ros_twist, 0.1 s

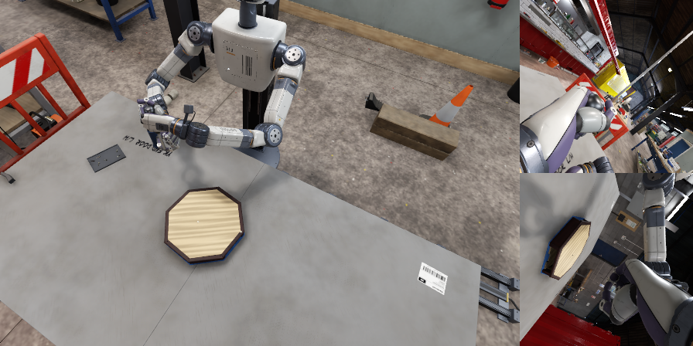R 614 -104 202, 97 18 -19, -18 98 0, 0, tips 17 39 106, 19 51 108, 7 45 63, -10 43 56, -22 41 51. L 568 -161 396, -56 -83 5, -82 55 -16, 0, tips 36 -65 102, 20 -35 72, 6 -33 72, -9 -28 68, -21 -28 67. Base. Camera 1071 446 1048, -51 -17 -84, -38 92 5

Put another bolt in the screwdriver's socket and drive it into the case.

right_twist: {linear: {x: -0.017, y: -0.005, z: -0.004}, angular: {x: 0.00, y: 0.00, z: 0.00}}
right_gripper: {position: 0.000}
right_thumb: {thumb_x: 0.000, thumb_y: 0.000, thumb_z: 0.000}
right_index: {index_x: 0.000, index_y: 0.000, index_z: 0.000}
right_middle: {middle_x: 0.000, middle_y: 0.000, middle_z: 0.000}
right_ring: {ring_x: 0.000, ring_y: 0.000, ring_z: 0.000}
right_little: {little_x: 0.000, little_y: 0.000, little_z: 0.000}
left_twist: {linear: {x: 0.000, y: 0.000, z: 0.000}, angular: {x: 0.00, y: 0.00, z: 0.00}}
left_gripper: {position: 0.000}
left_thumb: {thumb_x: 0.000, thumb_y: 0.000, thumb_z: 0.000}
left_index: {index_x: 0.000, index_y: 0.000, index_z: 0.000}
left_middle: {middle_x: 0.000, middle_y: 0.000, middle_z: 0.000}
left_ring: {ring_x: 0.000, ring_y: 0.000, ring_z: 0.000}
left_little: {little_x: 0.000, little_y: 0.000, little_z: 0.000}
cmd_vel: {linear: {x: 0.000, y: 0.000}, angular: {z: 0.00}}
